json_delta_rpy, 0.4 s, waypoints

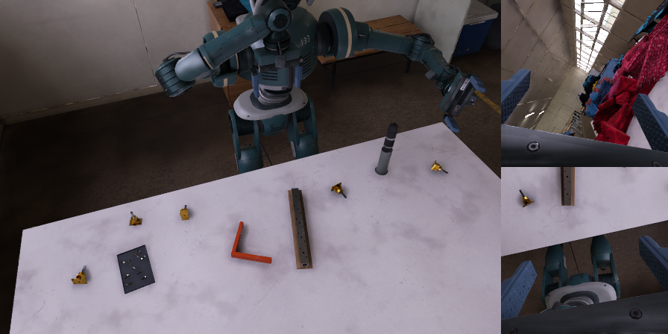R 335 -109 484, 0 0 -100, 0 -100 0, 110. L 568 334 458, 87 -45 22, 8 -32 -94, 110. Base. Camera 1199 -412 1123, -67 16 -72, 29 96 -5

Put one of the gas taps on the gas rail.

{"right": {"position": {"x": 0.0, "y": -0.1, "z": 0.0}}, "left": {"position": {"x": -27.1, "y": -46.5, "z": -71.2}, "rotation": {"roll": 31.7, "pitch": -0.2, "yaw": -19.7}}, "base": {"forward": -0.2, "left": -0.2, "turn_left": 0.0}}
